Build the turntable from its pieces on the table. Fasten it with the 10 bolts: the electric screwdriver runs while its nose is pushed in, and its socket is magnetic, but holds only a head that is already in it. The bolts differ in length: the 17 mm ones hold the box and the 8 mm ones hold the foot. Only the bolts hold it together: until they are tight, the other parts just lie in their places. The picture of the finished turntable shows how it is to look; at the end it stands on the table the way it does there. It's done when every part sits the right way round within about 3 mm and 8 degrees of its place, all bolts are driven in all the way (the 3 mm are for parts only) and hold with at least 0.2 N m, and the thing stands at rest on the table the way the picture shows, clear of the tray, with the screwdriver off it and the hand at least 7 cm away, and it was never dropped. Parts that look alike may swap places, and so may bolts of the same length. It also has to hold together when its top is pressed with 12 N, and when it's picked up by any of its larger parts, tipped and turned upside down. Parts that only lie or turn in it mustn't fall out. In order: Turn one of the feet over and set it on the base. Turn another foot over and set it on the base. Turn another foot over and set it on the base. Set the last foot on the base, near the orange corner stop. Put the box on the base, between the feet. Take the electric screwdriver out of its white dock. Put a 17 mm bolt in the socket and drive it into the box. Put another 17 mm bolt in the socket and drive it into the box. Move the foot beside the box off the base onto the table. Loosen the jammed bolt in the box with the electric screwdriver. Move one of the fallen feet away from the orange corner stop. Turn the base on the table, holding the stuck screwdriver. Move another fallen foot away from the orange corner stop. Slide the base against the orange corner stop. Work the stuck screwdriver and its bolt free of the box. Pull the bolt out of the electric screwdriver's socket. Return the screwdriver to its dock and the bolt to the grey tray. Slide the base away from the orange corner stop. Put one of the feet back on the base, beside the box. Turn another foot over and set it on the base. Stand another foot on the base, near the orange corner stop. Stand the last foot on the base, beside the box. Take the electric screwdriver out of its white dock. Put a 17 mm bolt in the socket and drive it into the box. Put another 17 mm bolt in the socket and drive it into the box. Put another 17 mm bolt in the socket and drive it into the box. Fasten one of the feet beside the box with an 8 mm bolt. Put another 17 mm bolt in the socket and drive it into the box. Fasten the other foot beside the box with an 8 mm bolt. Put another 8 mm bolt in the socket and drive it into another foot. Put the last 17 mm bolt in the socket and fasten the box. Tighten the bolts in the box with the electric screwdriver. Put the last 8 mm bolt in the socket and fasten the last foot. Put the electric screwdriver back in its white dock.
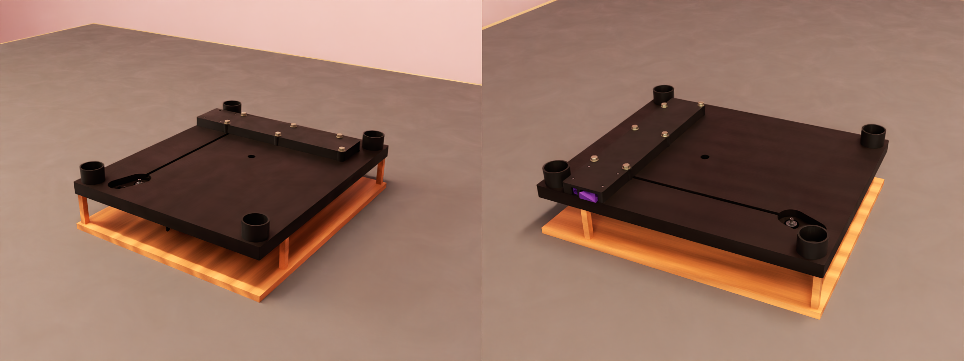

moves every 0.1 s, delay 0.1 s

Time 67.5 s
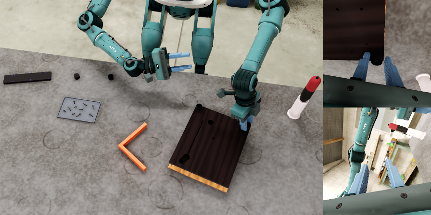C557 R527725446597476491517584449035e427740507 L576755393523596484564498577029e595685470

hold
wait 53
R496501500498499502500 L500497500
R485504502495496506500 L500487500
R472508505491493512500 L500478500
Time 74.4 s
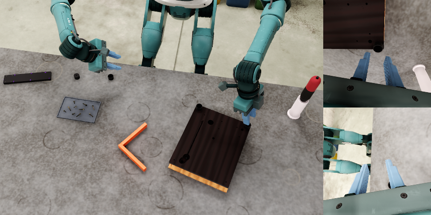C557 R454742457556579526507526404035e405703513 L576744393523596484564498577029e595680471

R441510503482484523500
R442510502482485523500
R442511502483485523500
R446512502484486521500
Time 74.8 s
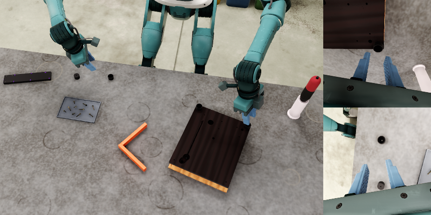C557 R428747458520597510525505403035e398699523 L576744393523596484564498577029e595680471

R457516502487489517500
R470520501491493512500
R484524500496496506500
R495522500e499503503
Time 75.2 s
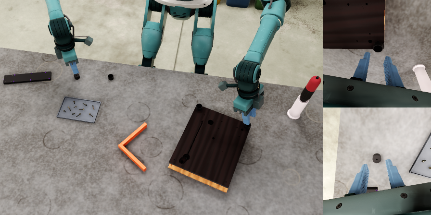C557 R414755459501600498536497407035e394701530 L576744393523596484564498577029e595680471

R500512500 Le501502499
R501503500499500500500 L500500500
hold
R500499500
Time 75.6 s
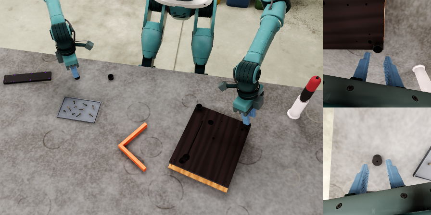C557 R414758459501600497536497407035e394702530 L576744393523596484564498577029e596681471

hold
hold
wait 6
R500503500
R501511500501501500500e501500498
